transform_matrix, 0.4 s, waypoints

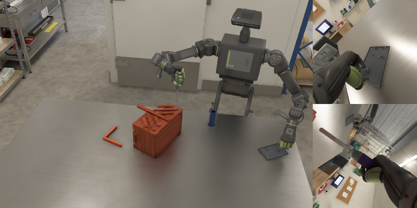R 626 -255 1168, 90 41 -13, -43 90 -10, 0, tips 35 64 102, 20 37 69, 6 35 69, -9 32 64, -21 38 55. L 495 349 784, 10 -6 -99, -99 9 -10, 0, tips 17 -36 107, 18 -59 108, 6 -44 74, -10 -40 66, -21 -39 60. Base. Camera 1996 96 2090, -76 -27 -60, -34 94 1
right matrix: -0.074 -0.428 0.901 0.626 -0.149 0.898 0.415 -0.255 -0.986 -0.104 -0.130 1.168; gripper: 0.000; thumb: 0.035 0.064 0.102; index: 0.020 0.037 0.069; middle: 0.006 0.035 0.069; ring: -0.009 0.032 0.064; little: -0.021 0.038 0.055
left matrix: -0.100 -0.990 0.098 0.495 -0.994 0.094 -0.059 0.349 0.050 -0.103 -0.993 0.784; gripper: 0.000; thumb: 0.017 -0.036 0.107; index: 0.018 -0.059 0.108; middle: 0.006 -0.044 0.074; ring: -0.010 -0.040 0.066; little: -0.021 -0.039 0.060
base: 0.000 0.000 0.000

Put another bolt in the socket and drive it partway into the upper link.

right matrix: -0.078 -0.428 0.900 0.626 -0.150 0.898 0.414 -0.255 -0.986 -0.103 -0.134 1.168; thumb: 0.034 0.066 0.102; index: 0.021 0.045 0.058; middle: 0.006 0.043 0.059; ring: -0.010 0.043 0.053; little: -0.021 0.039 0.055
left matrix: 0.474 -0.864 0.170 0.486 -0.868 -0.491 -0.075 0.351 0.148 -0.112 -0.983 0.784; gripper: 0.001
